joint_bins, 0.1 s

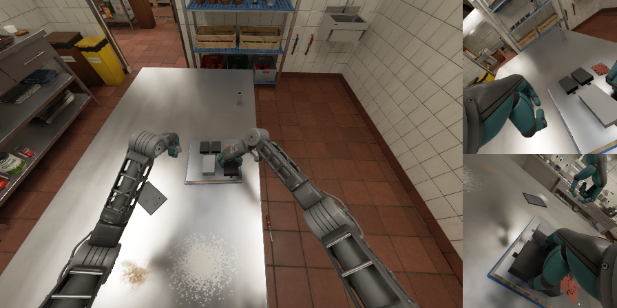R joints 53 8 -48 53 74 -74 -65, 606 -1 811, 0 0 -100, -3 100 0, 62, tips 15 10 125, 21 87 126, 4 87 125, -13 88 122. L joints 31 25 -21 102 19 -87 25, 612 237 920, 0 0 -100, -100 -4 0, 2, tips 18 -35 106, 18 -59 108, 6 -44 74, -10 -40 66. Torso joints 329. Base. Head 0 57. Camera 230 0 1480, 55 0 -84, 0 -100 0

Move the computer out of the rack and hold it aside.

128 128 128 128 128 128 128 128 128 128 128 128 128 128 128 128 128 128 129 127 128 128 128 128 128 128 128 5 128 128 128 128 128 128 128 128 128 128 128 128 128 128 128 128 128 128
